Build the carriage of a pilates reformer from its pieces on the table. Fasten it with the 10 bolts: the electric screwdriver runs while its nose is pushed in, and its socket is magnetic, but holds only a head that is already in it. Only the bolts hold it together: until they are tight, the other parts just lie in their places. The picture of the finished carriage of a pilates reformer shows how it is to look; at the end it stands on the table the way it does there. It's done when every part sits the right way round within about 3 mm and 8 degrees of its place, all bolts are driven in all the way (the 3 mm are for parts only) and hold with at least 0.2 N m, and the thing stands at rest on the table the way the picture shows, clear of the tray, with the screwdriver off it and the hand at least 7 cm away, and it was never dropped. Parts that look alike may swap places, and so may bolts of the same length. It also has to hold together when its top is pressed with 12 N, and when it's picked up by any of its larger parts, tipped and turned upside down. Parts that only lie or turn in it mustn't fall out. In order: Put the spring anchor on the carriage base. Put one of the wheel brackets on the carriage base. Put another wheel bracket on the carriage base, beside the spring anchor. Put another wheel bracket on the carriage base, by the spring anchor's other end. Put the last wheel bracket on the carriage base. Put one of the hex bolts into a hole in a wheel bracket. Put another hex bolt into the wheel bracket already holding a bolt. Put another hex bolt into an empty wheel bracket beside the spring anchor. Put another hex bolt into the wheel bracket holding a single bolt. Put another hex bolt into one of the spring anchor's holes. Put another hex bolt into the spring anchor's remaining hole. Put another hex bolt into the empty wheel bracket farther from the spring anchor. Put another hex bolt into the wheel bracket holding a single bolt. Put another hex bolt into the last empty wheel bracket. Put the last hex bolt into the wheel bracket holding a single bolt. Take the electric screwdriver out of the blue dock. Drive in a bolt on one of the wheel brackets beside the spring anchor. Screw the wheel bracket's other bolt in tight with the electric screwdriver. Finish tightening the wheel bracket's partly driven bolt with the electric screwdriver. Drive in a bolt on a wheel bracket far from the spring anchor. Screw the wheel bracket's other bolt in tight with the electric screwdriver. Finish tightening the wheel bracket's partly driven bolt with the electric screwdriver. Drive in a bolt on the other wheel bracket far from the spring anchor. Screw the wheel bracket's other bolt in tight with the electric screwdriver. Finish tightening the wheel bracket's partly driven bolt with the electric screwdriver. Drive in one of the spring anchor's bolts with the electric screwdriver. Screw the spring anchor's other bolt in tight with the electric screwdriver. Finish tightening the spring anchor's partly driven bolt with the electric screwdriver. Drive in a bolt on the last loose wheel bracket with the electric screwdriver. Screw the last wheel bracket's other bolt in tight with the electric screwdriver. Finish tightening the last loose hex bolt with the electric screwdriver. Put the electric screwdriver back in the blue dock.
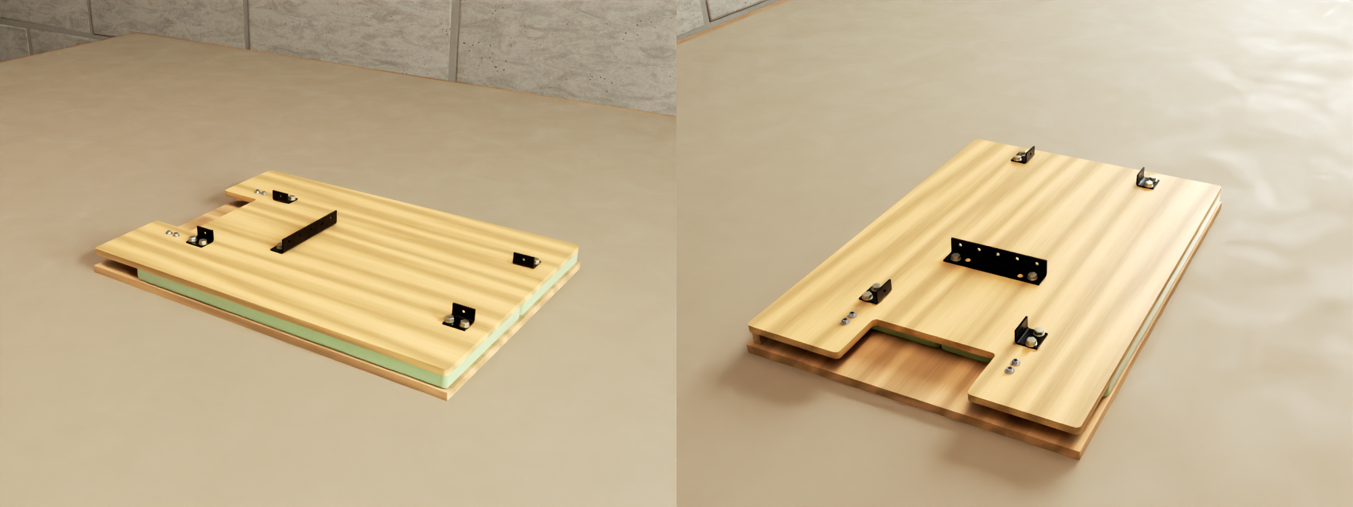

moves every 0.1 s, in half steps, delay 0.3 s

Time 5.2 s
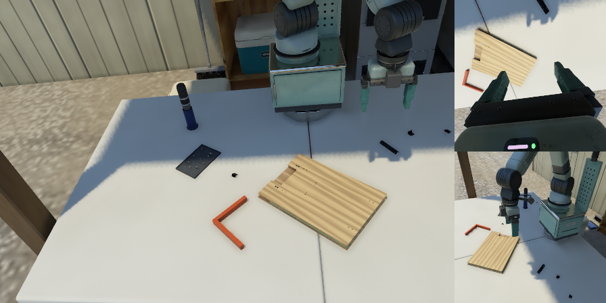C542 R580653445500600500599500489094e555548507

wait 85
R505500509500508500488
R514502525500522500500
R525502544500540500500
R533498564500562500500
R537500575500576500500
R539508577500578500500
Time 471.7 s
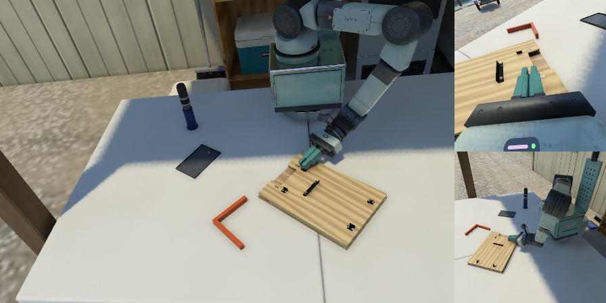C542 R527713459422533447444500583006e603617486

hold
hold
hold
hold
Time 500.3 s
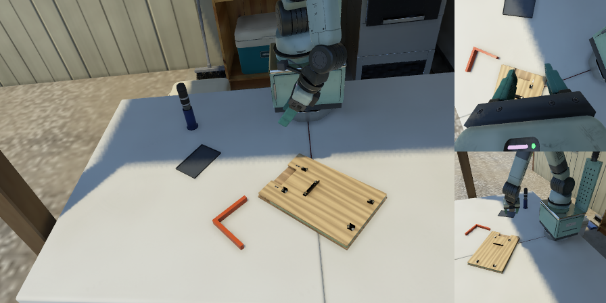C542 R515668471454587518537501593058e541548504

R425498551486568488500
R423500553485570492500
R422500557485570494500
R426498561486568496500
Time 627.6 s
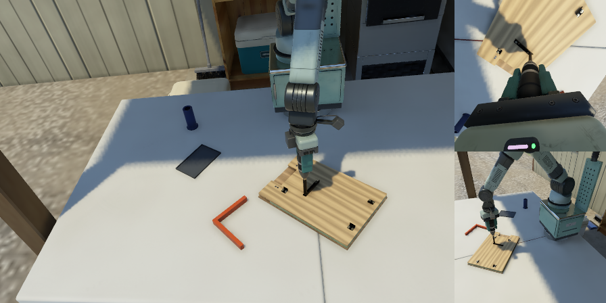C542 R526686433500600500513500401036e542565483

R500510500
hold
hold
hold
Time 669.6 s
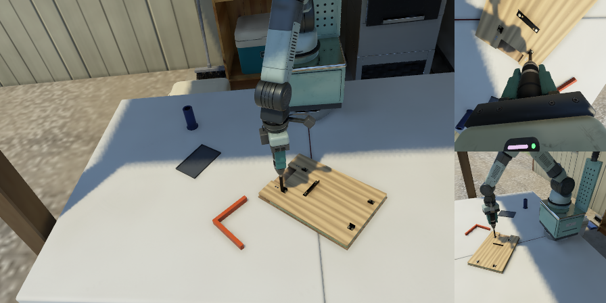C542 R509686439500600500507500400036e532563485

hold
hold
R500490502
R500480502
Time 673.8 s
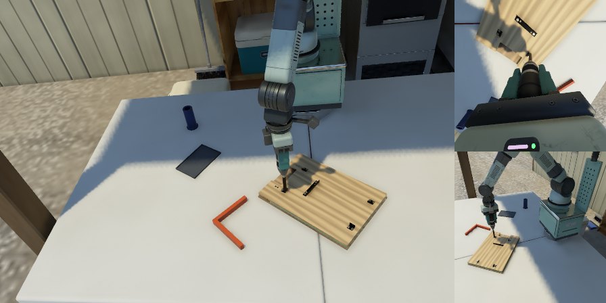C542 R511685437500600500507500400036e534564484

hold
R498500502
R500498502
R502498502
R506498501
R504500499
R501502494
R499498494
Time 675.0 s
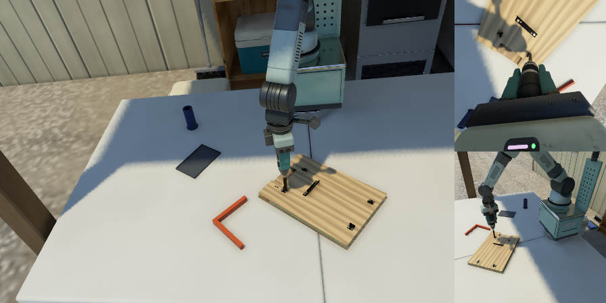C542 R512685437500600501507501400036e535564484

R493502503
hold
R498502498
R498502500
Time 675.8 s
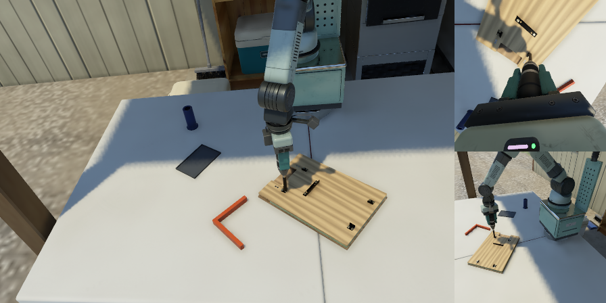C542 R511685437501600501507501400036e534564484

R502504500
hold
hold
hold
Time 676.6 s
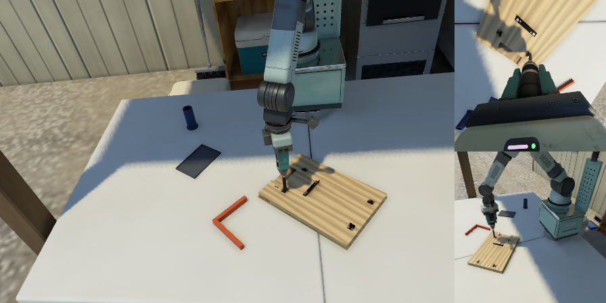C542 R511685437501600500507500400036e534564484

hold
hold
hold
hold
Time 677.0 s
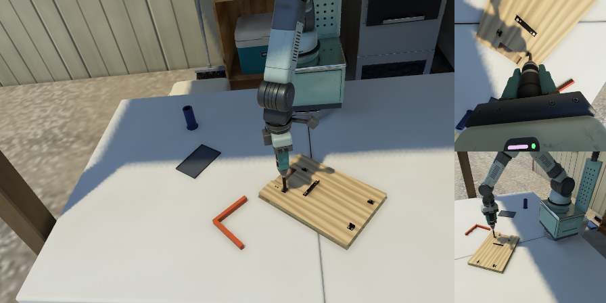C542 R511685437501600500507500400036e534564484

hold
hold
R500504502
R500506502
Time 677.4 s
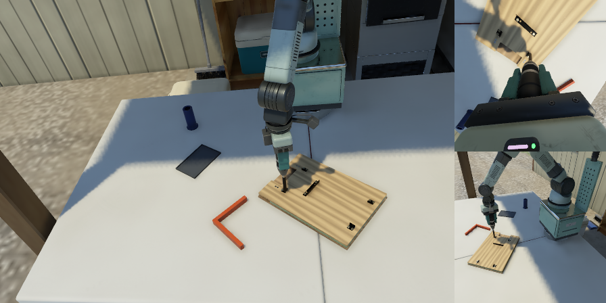C542 R511685437501600500507500400036e534564484

R500508502
R500510500
hold
R500508500
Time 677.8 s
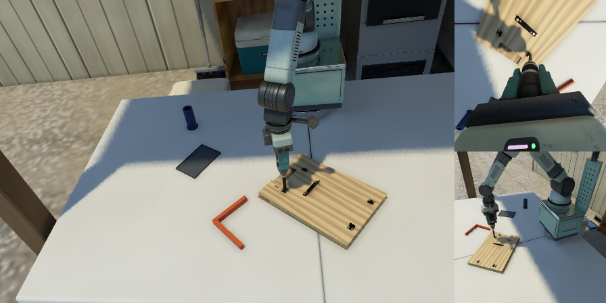C542 R511685437501600500507500400036e534564484

R500510500
R500510500
R498512500
hold
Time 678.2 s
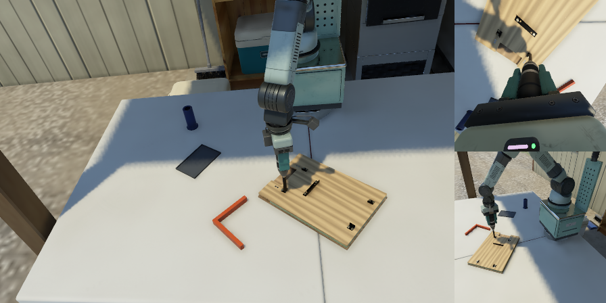C542 R511686437501600501507500400036e534564484

R498512502
hold
hold
hold
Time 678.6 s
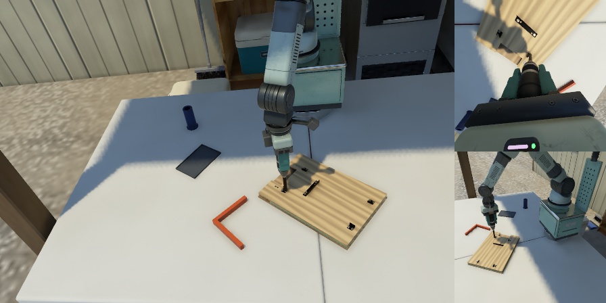C542 R511686437501600501507501400036e533565483

hold
hold
hold
hold
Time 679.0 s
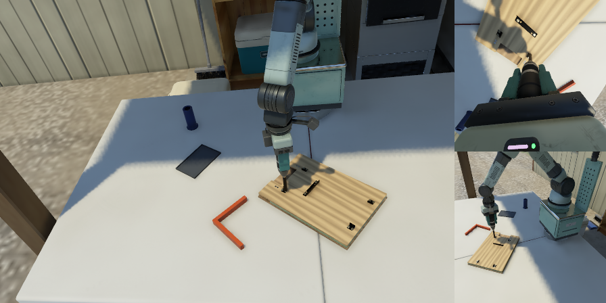C542 R511686437501600501507501400036e533564483

hold
hold
hold
hold
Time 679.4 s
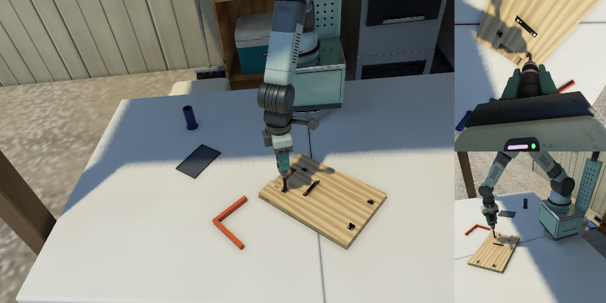C542 R511686437501600501507501400036e533564483

hold
hold
hold
hold
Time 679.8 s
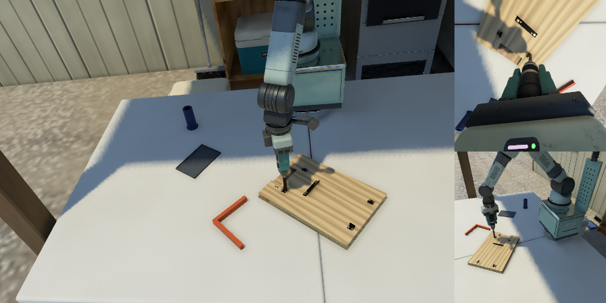C542 R511686437501600501507501400036e533564483

hold
hold
hold
hold
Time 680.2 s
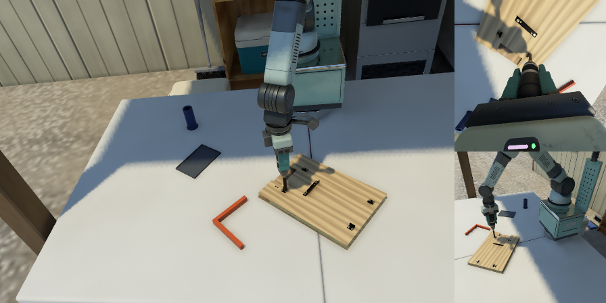C542 R511686437501600501507501400036e533564483

hold
hold
hold
hold
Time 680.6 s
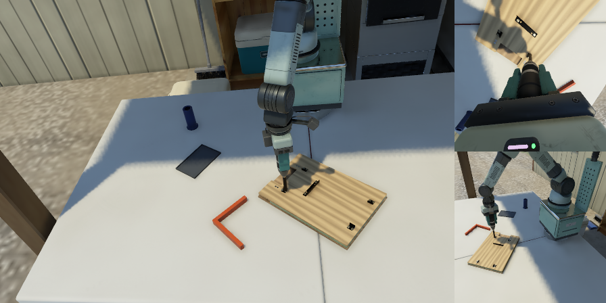C542 R511686437501600501507501400036e533564483

hold
hold
hold
hold
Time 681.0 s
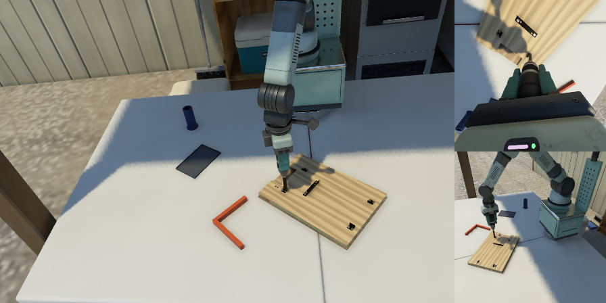C542 R511686437501600501507501400036e533564483

hold
hold
hold
hold
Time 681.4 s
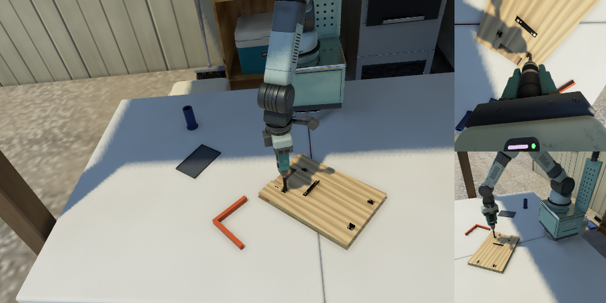C542 R511686437501600501507501400036e533564483

R498508500
R498498500
R498490500
R502494498
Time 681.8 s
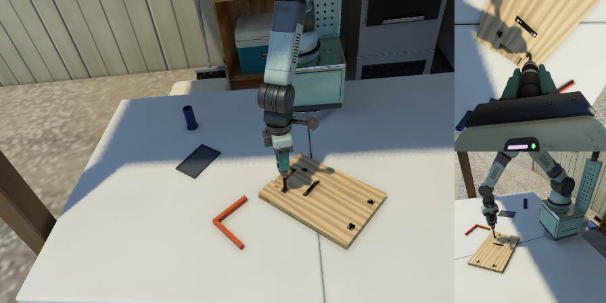C542 R511686437501600501507501400036e533564483

R506498501
R506500503
R501500506
R499498506
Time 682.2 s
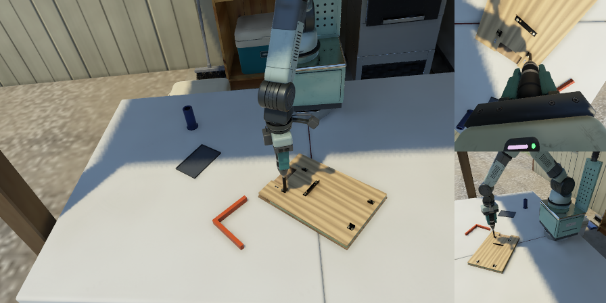C542 R511685437500600500507500400036e534564484

hold
R502500500
R503502496
R497504493
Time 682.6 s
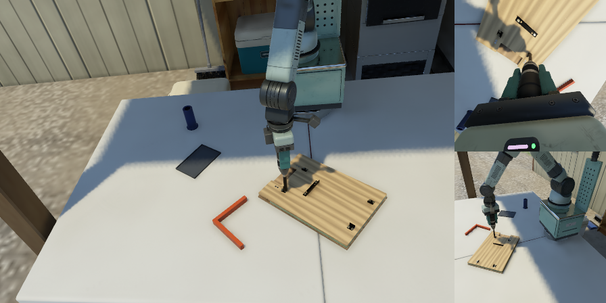C542 R512685438500600499507499400036e534563485

R493504495
R494502497
R496500499
hold
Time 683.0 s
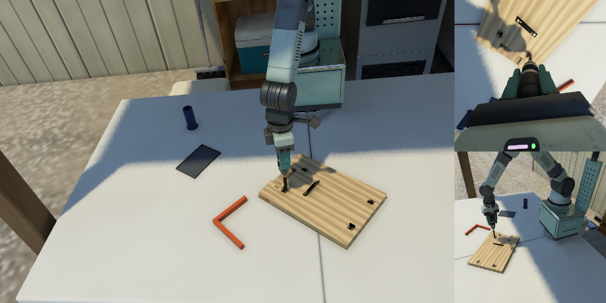C542 R512685438501600501507501400036e534564484

R494500499
R492500499
hold
R502498500
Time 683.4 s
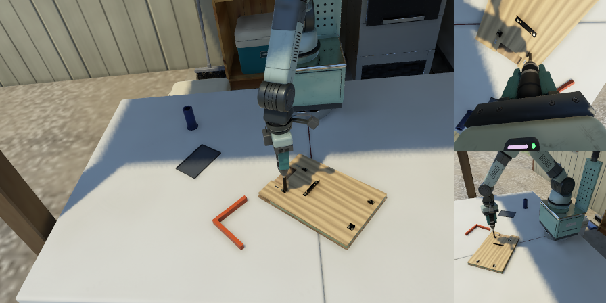C542 R511685437501600500507500400036e533564484

R506500501
R504498501
hold
hold
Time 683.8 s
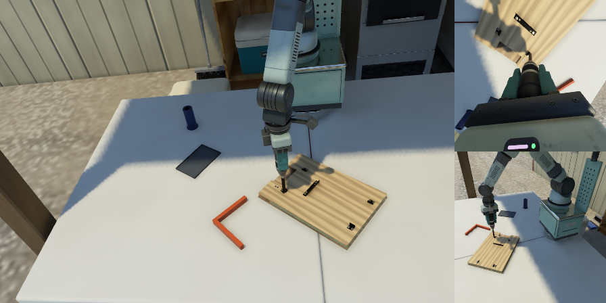C542 R510685437500600500507500400036e534564484

hold
hold
hold
hold
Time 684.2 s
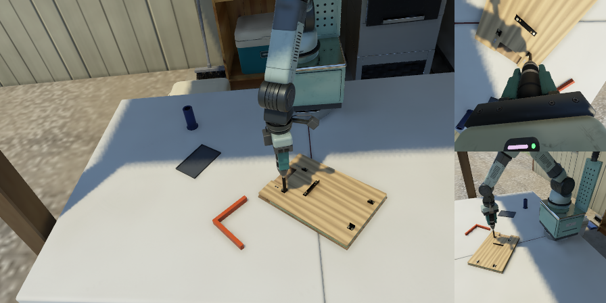C542 R511685437500600500507500400036e534564484

hold
hold
hold
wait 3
R500500500
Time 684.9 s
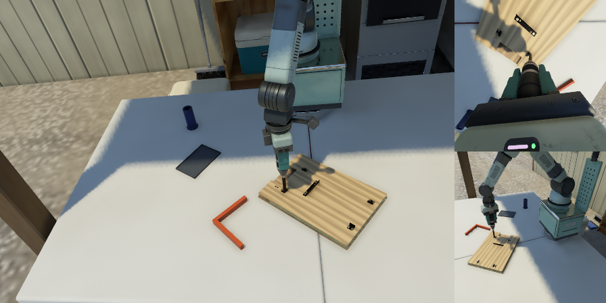C542 R511685437500600500507500400036e534564484

R500504500
R500506500
R500508502
R502508502
R502508502
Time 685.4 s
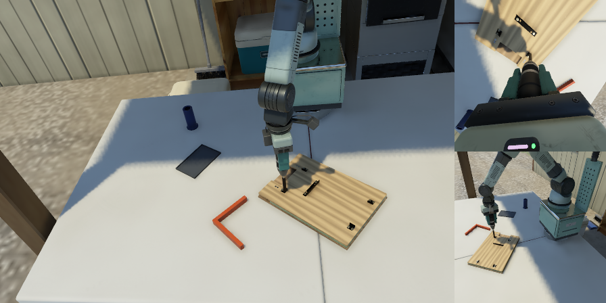C542 R511686437500600500507500400036e534564484

hold
R500508502
R500508500
R502510500
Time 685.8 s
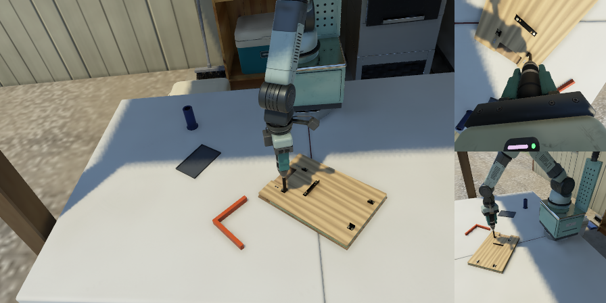C542 R511686437500600500507500400036e534564484

hold
hold
hold
hold
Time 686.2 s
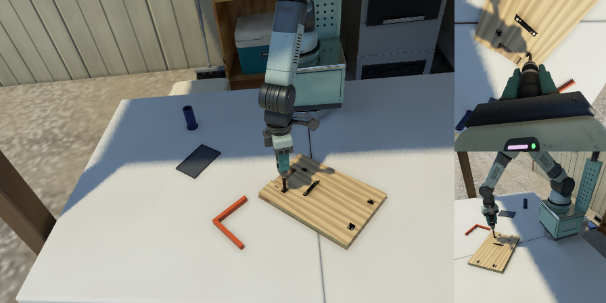C542 R511687437500600500507500400036e534565483

hold
hold
hold
hold
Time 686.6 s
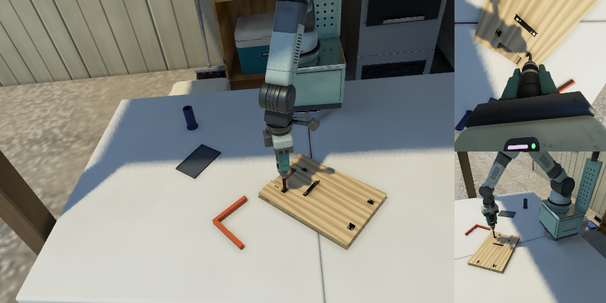C542 R511687437500600500507500400036e534565483

hold
hold
hold
hold
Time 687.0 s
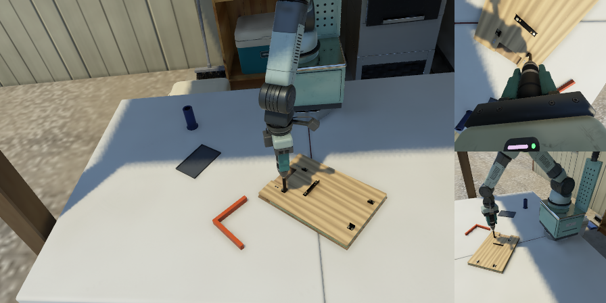C542 R511687437500600500507500400036e534565483

hold
hold
hold
hold
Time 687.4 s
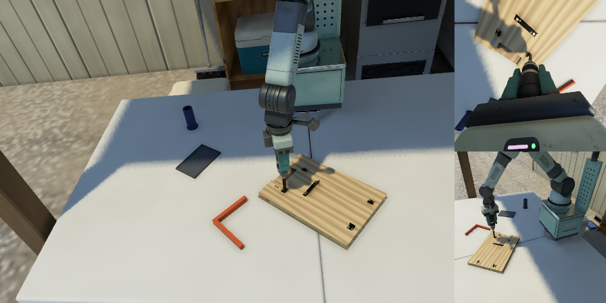C542 R511687437500600500507500400036e534565483

hold
hold
hold
hold
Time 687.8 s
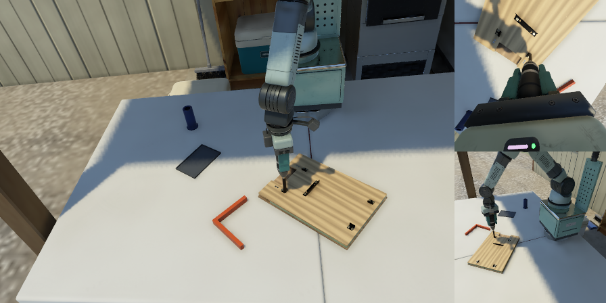C542 R511687437500600500507500400036e534565483

hold
hold
hold
hold
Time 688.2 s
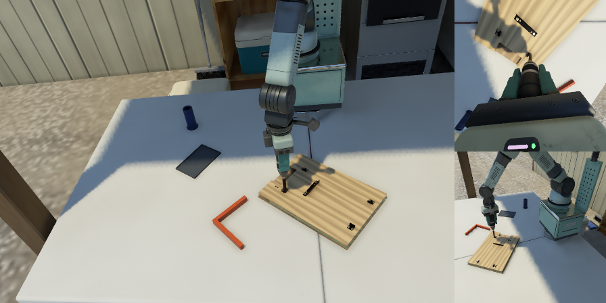C542 R511687437500600500508500400036e534565483

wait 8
R500504502
R502494502500494500500
R502484502500488500500
R502486502500490500500
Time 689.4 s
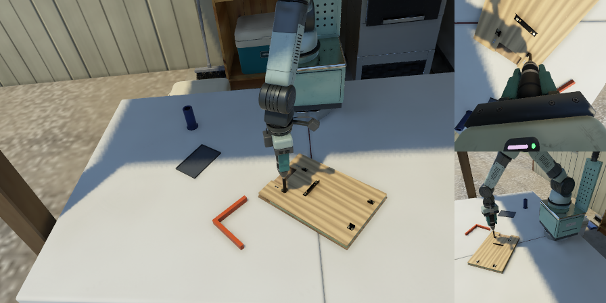C542 R511687437500600500507500400036e534565483

hold
hold
hold
hold
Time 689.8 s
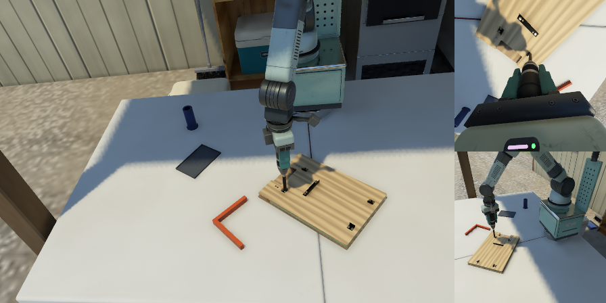C542 R511685438500600500513500401036e534563485

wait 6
R500494500
R500488500
R495488503
R489496508
R486504510
R491506505
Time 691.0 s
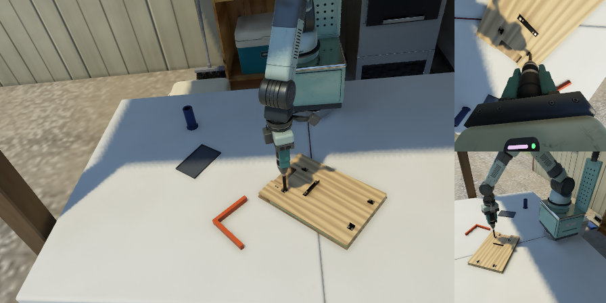C542 R511684438500600500513500401036e534562485

R498506500
R500506500
R500506500
R500506500
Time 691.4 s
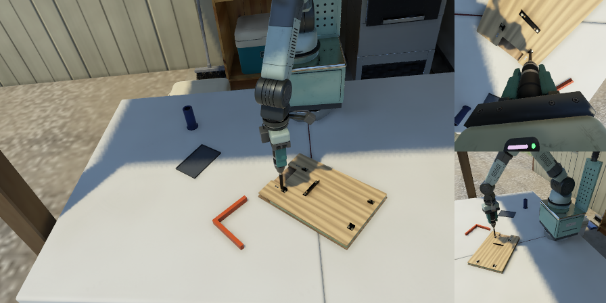C542 R509684439500600500513500401036e532562486

R500506500
R500508500
R500508500
R500508502
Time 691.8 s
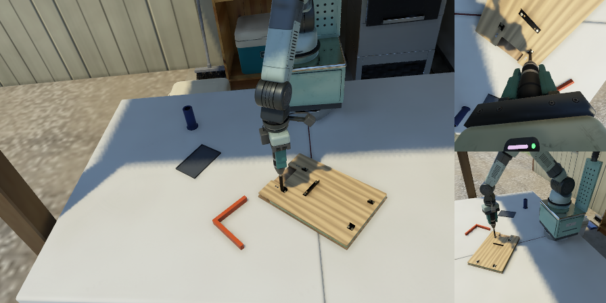C542 R509685439500600500513500401036e532563485

R502510502
R500510500
R498510500
hold
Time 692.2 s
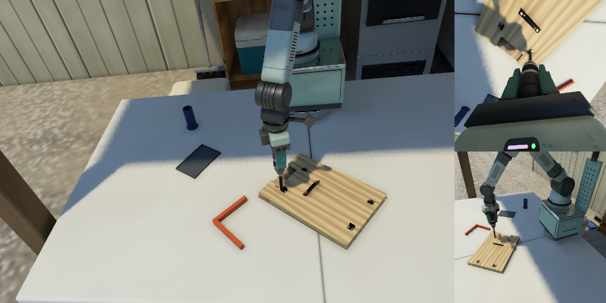C542 R509686439500600500513500401036e532563484

R500508500
hold
hold
hold
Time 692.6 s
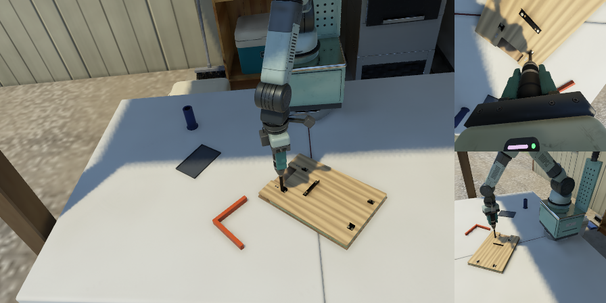C542 R509687439500600500513500401036e532564484

hold
hold
hold
hold
